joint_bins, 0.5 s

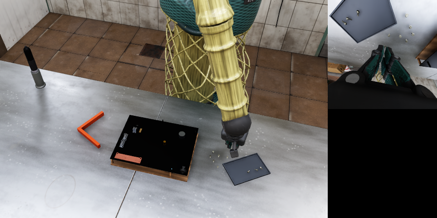R joints 126 27 0 108 -4 -35 38, 600 -332 839, -24 33 -91, -81 -59 0, 7. Torso joints 701. Base. Camera 1094 -893 1762, -60 33 -73, 48 88 0

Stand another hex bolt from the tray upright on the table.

130 83 108 165 117 212 139 18 128 128 128 128
